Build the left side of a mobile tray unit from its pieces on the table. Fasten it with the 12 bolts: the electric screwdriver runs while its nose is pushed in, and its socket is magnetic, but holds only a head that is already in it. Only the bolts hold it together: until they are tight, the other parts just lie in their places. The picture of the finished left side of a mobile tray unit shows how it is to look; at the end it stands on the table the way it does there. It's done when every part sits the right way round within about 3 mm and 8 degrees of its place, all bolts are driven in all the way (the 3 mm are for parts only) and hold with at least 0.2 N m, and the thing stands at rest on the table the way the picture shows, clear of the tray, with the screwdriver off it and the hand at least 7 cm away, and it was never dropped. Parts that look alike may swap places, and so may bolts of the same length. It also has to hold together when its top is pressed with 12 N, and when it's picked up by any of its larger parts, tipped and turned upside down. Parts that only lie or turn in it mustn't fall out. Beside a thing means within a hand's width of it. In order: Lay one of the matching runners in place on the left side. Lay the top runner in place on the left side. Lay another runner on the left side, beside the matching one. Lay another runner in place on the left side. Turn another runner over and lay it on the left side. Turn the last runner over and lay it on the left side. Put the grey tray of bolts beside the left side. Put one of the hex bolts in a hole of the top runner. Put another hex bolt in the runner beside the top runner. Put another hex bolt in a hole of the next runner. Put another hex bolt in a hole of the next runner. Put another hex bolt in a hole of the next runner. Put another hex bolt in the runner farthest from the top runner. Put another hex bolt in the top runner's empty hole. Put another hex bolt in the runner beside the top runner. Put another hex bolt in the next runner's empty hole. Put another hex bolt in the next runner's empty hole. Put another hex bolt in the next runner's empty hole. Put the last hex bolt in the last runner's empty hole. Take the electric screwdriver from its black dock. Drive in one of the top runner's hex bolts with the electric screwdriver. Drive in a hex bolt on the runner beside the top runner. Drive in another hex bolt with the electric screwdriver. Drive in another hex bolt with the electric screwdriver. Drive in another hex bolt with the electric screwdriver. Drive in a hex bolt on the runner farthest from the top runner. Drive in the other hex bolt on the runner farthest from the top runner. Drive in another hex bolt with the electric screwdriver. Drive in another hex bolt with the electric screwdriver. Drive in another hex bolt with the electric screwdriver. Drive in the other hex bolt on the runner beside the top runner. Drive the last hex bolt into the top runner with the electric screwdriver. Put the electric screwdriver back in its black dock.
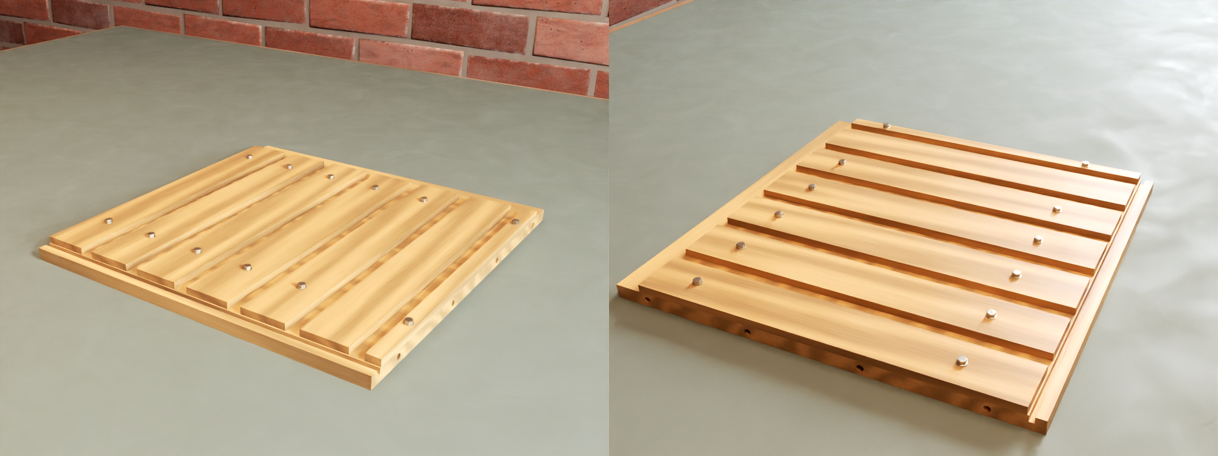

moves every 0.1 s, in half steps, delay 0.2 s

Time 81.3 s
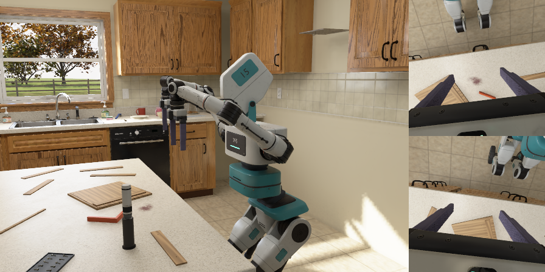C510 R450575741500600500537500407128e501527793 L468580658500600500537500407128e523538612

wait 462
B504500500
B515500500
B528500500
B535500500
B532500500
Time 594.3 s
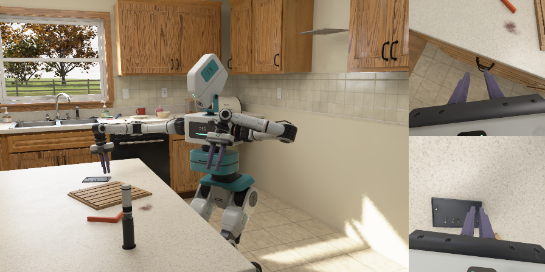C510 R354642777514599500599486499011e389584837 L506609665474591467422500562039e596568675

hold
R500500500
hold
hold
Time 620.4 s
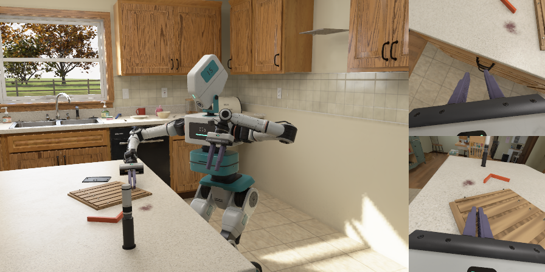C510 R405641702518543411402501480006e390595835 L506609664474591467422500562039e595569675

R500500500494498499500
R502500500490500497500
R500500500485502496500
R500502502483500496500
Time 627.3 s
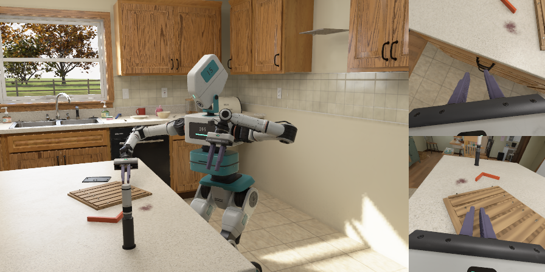C510 R390636714512550414401500487014e393587846 L506609664474591467422500562039e596568675

R419504566537512508497
R419504566537512508500
R417504566537510508500
R419506566537510508500
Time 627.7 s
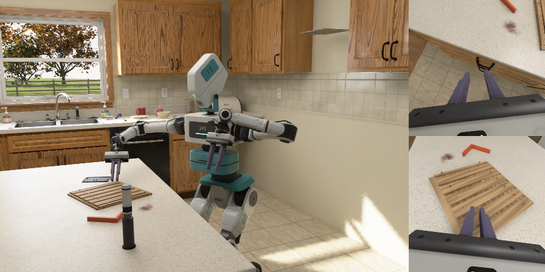C510 R372638730502573431400498495017e393584847 L506609665474591467422500562039e596568675

R419506566539510508500
R419504566539510506500e486490465
R419502568537510506500
R419500568537510508500
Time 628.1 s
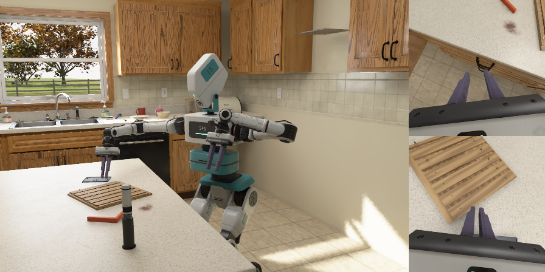C510 R354639745494589455400494501011e390582841 L506609664474591467421500562039e596568675

R421502568539510508500
R421502568539510508500
R429506561533510508500
R443514547527508507500
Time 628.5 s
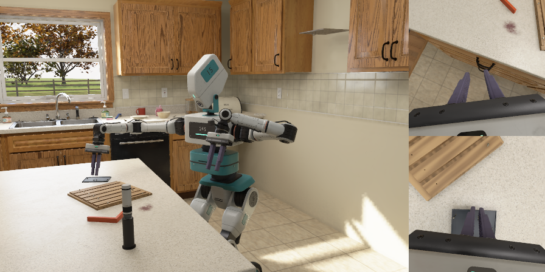C510 R336639760488598483401489507011e388581831 L506609664474591467421500562039e596568675

R461518531519504506500
R482518514510500503500
R495514505504500502500
hold
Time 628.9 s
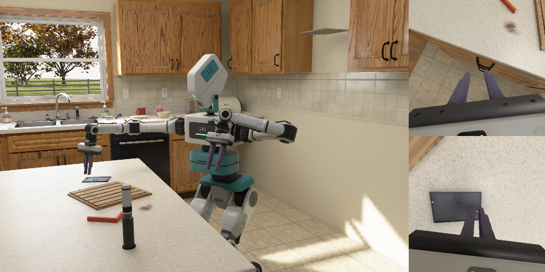C510 R325642770484599501402484509011e387581824 L506609664474591467421500562039e596568675

hold
hold
R500500500
hold
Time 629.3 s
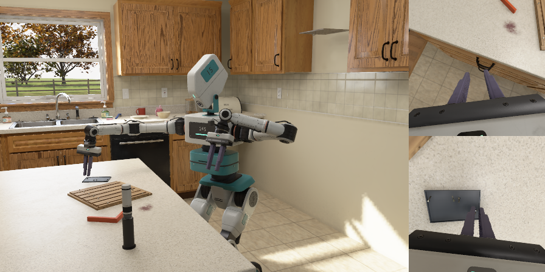C510 R325643770483599502402483509011e387581824 L506609664474591467422500562039e596568675

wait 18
R500502500
R500508500
R500514500
R498518498500498500500
R498520498
R500518500
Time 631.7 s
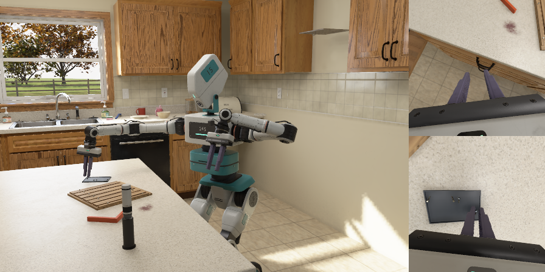C510 R325645770483599502402483509011e387582824 L506609664474591467422500562039e596568675

R500512500
hold
R500504500
hold
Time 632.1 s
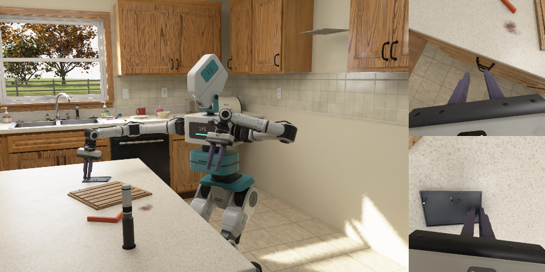C510 R324648770483599502402483508011e387583824 L506609664474591467422500562039e596568675

R500504500500500500489
hold
hold
hold
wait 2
